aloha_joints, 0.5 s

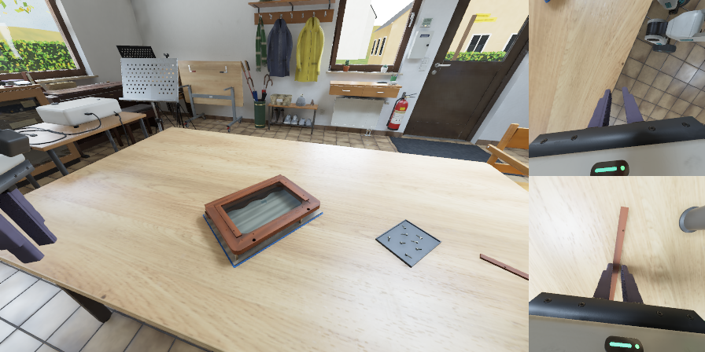R joints 113 90 -112 75 -90 91 119, 355 -650 24, 0 0 -100, -71 70 0, 19. L joints 97 78 -71 110 100 -113 -40, 370 401 152, 0 0 -100, -97 -26 0, 25. Torso joints 211. Base. Camera 159 0 440, 84 0 -55, 0 -100 0
[1.686, 1.360, -1.247, 1.927, 1.751, -1.971, -0.706, 0.20, 1.973, 1.569, -1.950, 1.303, -1.577, 1.592, 2.079, 0.15, 0.211, 0.000, 0.000, 0.000]

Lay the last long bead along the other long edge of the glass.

[1.686, 1.360, -1.247, 1.927, 1.751, -1.971, -0.706, 0.20, 1.969, 1.570, -1.950, 1.303, -1.578, 1.589, 2.078, 0.27, 0.211, 0.000, 0.000, 0.000]
